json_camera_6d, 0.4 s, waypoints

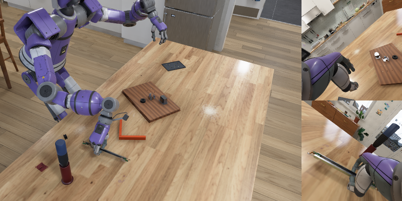R -228 233 1192, -10 82 57, -41 48 -77, 2, tips 17 34 105, 19 57 108, 6 45 63, -11 43 56. L 42 -358 1566, -7 78 62, -81 -40 42, 33, tips 15 -22 124, 24 -70 126, 6 -71 125, -10 -41 66. Base. Camera 1717, 8 -78 -62
{"right": {"position": [-0.228, 0.233, 1.192], "rotation": [0.905, 0.311, -0.290, -0.413, 0.483, -0.772], "gripper": 0.002, "thumb": [0.017, 0.034, 0.105], "index": [0.019, 0.057, 0.108], "middle": [0.006, 0.045, 0.063], "ring": [-0.011, 0.043, 0.056]}, "left": {"position": [0.042, -0.358, 1.566], "rotation": [-0.576, 0.472, -0.668, -0.814, -0.405, 0.416], "gripper": 0.033, "thumb": [0.015, -0.022, 0.124], "index": [0.024, -0.070, 0.126], "middle": [0.006, -0.071, 0.125], "ring": [-0.010, -0.041, 0.066]}, "base": [0.000, 0.000, 0.000]}

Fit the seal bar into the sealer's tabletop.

{"right": {"position": [-0.202, 0.164, 1.190], "rotation": [0.905, 0.311, -0.291, -0.423, 0.582, -0.694], "gripper": 0.000, "thumb": [0.019, 0.041, 0.102], "index": [0.021, 0.049, 0.103], "middle": [0.006, 0.045, 0.063], "ring": [-0.011, 0.042, 0.056]}, "left": {"position": [0.041, -0.352, 1.561], "rotation": [-0.596, 0.456, -0.661, -0.800, -0.409, 0.440], "gripper": 0.032, "thumb": [0.015, -0.023, 0.124], "index": [0.024, -0.070, 0.125], "middle": [0.007, -0.071, 0.125], "ring": [-0.010, -0.040, 0.066]}, "base": [0.000, 0.000, 0.000]}
